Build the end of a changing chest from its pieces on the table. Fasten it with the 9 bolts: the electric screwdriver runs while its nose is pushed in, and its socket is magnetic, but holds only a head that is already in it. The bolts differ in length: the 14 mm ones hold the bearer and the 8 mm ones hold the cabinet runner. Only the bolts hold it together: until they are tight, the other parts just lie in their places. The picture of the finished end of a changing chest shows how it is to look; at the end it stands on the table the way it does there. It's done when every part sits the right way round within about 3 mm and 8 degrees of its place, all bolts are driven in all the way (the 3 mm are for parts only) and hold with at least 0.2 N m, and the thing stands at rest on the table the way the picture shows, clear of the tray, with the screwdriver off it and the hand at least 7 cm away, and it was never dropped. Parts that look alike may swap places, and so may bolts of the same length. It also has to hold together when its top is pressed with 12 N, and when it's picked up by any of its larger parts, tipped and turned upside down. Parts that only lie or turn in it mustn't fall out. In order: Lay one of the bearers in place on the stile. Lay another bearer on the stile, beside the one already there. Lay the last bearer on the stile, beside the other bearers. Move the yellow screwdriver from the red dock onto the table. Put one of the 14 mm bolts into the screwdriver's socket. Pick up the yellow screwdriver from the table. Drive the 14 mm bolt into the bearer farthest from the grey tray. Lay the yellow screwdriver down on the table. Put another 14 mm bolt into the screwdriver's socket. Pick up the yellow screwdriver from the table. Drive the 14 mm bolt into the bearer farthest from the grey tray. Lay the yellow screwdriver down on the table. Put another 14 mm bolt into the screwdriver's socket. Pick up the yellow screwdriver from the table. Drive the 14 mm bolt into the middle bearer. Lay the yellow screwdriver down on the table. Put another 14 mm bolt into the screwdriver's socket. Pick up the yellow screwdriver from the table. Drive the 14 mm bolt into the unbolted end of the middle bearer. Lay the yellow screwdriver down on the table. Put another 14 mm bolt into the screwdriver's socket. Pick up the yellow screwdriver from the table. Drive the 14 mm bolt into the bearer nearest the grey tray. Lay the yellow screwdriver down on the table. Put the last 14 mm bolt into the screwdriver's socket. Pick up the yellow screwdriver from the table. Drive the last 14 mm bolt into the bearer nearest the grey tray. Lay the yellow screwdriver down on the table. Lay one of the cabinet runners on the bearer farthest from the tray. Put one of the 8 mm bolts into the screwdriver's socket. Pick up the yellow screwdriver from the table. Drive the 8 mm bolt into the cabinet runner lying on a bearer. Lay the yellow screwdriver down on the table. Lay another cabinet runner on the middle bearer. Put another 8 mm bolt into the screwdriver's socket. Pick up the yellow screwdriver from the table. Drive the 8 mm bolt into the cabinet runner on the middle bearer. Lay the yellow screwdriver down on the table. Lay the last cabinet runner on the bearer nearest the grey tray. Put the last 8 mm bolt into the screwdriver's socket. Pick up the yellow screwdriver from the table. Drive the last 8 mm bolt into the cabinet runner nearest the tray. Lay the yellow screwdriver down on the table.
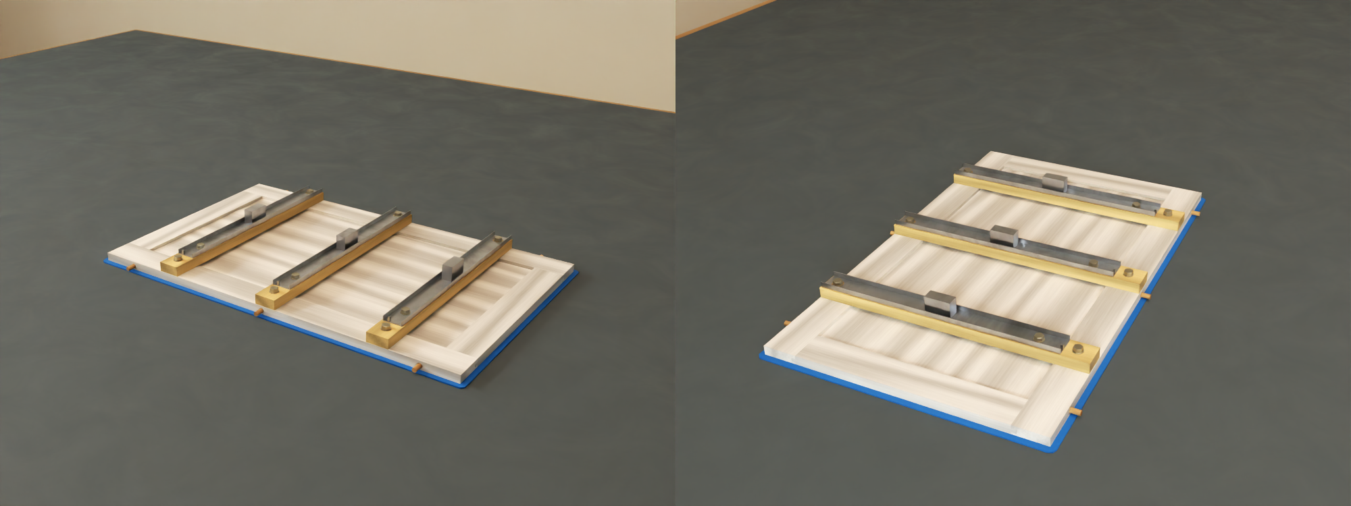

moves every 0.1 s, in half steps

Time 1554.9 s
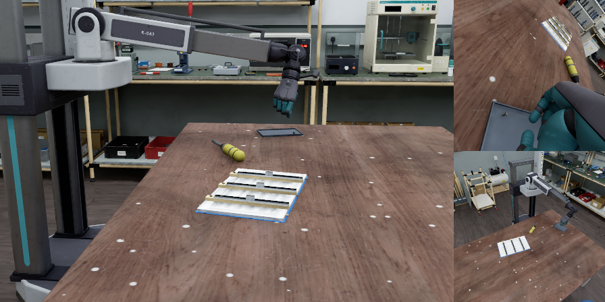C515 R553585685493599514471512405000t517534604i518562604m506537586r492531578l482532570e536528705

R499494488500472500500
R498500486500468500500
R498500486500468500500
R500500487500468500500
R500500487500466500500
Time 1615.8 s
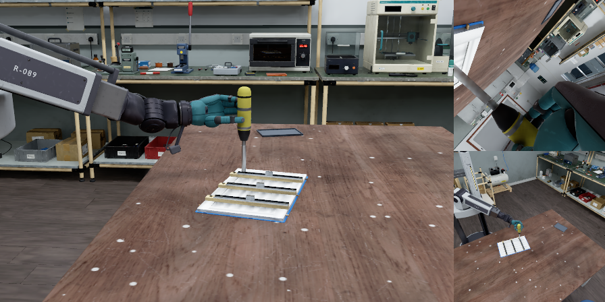C515 R508559554590495457543504590028t516521622i522564623m504565622r488563620l473561608e433547536

Rr500496499
hold
hold
hold
hold
hold
hold
hold
hold
hold
hold
hold
hold
hold
Rt500527491
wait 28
Rr501495498
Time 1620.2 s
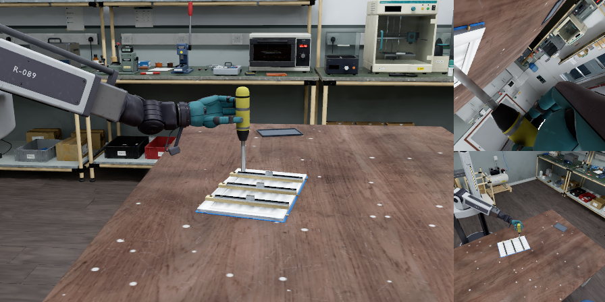C515 R507559554590493457543504590028t516521622i522564623m504565622r488563620l473561608e432547536

hold
hold
R501498498498500499500r500497499
R501500498
R501502498
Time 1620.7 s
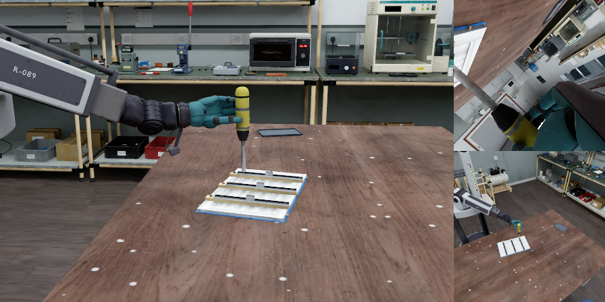C515 R507559554590492457543505590028t516521622i522564623m504565622r488564620l473561608e432548536

hold
R501502498
hold
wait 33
Ri499486496
hold
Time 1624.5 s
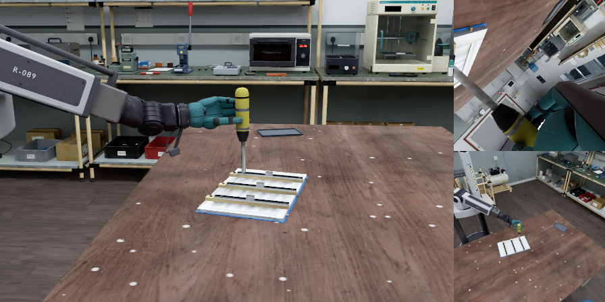C515 R507560554590492457543505590028t516522622i522564623m504565622r488564620l473561608e432548536

Rt502528490
Rt502527491m500496499
hold
Rm500495499
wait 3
R504502497m500495498
R504504497
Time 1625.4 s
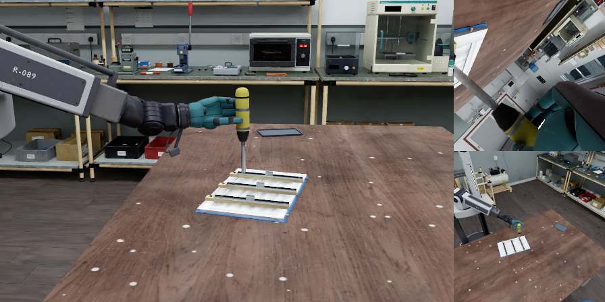C515 R507560554590492457543505590028t516522622i521565623m504566623r488565620l473561608e433548536

R501504498
R501504498
hold
hold
R501504498
hold
hold
hold
hold
hold
Rt503526491
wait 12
Rm501494498
hold
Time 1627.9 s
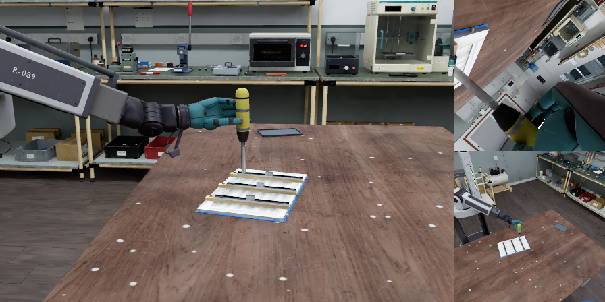C515 R507560554590492457543505590028t515522622i521565623m504565623r488565620l473561608e433549536

R501504498t505536485i499479494m501491497r501494498
Rt505539482i499477493m500490496
Rt506540481i499475492m500489496l500498500
R503506499
hold
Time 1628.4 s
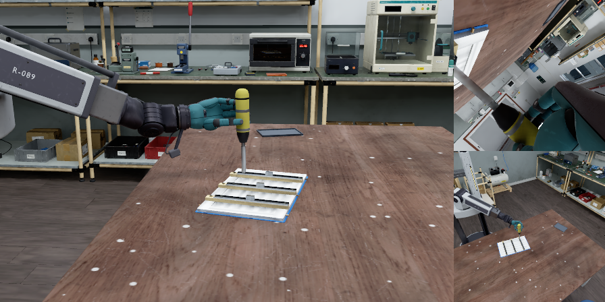C515 R507561555590492457543505590027t516523622i523565623m504565623r488565619l473560608e433549536

Rt505540481i497474491
hold
Rr500495499
Ri492474491r500496499
R500506496i491473490
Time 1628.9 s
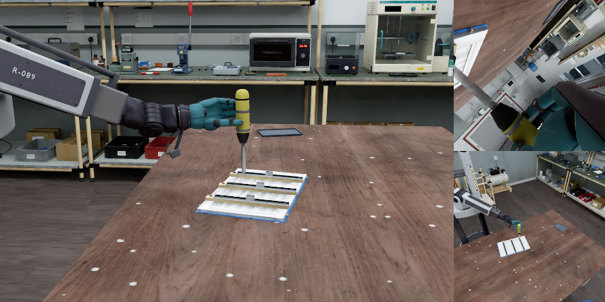C515 R507561555590492457543504590027t517522622i524564623m504564623r488564619l473559608e433549536

hold
Ri498476492
Rt506541481r501495499
hold
Ri501477493
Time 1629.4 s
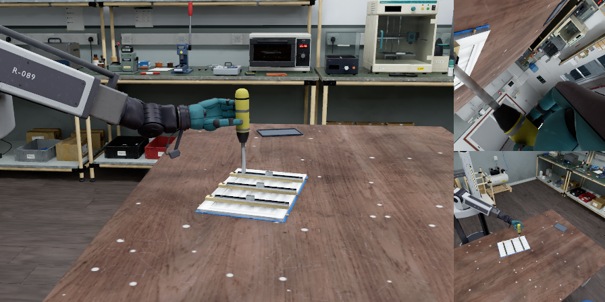C515 R507561554590492457543505590027t515522622i519564623m503564623r488564620l472559608e433549536

hold
hold
Ri499476492
R503504499
hold
R501506498i501477493
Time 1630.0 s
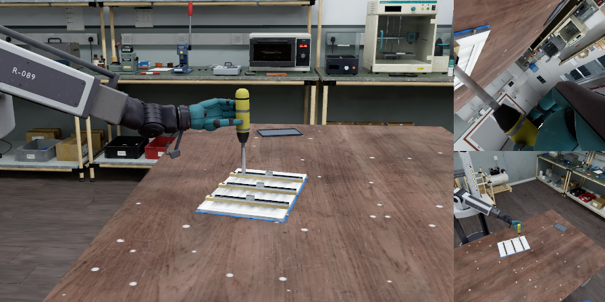C515 R507561554590492457543505590027t515522622i519564623m503564623r488564620l472559608e433549536

hold
hold
Ri499476492r500495498
hold
hold
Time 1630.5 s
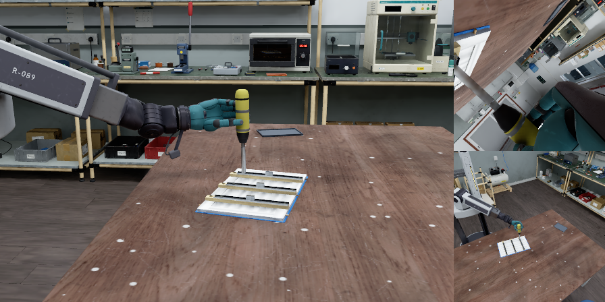C515 R507561554590492457543505590027t514522622i518564623m503564623r488564619l472559608e433550536

Ri502477493r500496499
hold
hold
Ri499475492
Rt507542480m501489496
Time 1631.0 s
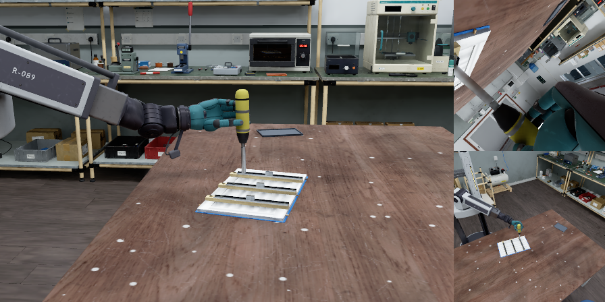C515 R507561554590492457543505590027t515522622i522564623m504564623r488564619l473559608e433550536

R501506498
hold
hold
hold
hold
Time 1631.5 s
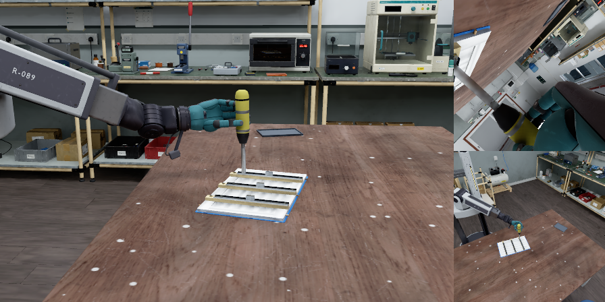C515 R507561554590492457543505590027t515522622i522564623m504564623r488564619l473559608e433550536

hold
hold
hold
hold
hold
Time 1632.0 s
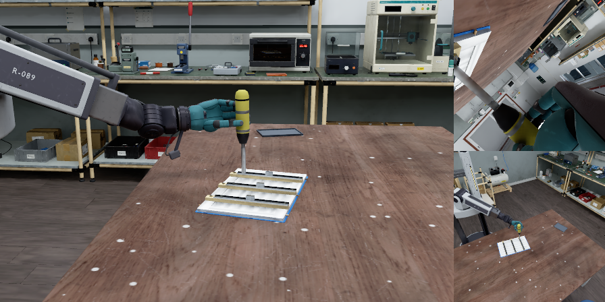C515 R507562554590492458543505590027t516521622i522564623m504564622r488564619l473559608e433550536

hold
R501506498m500491496
Rt507543479
hold
Rm501490496
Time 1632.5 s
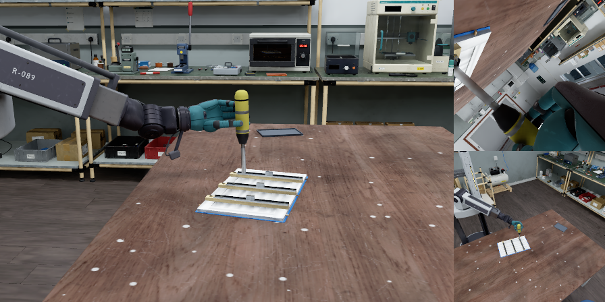C515 R507562554590492457543505590027t516522622i522564623m504564622r488564619l473559608e433550536

hold
hold
R501506498
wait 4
Rl501500500
R501504498t506539482i498479493m500492496r500497499
R501500498t506536485i498480494m500493497
R504498497t506534487i499482495r500498500
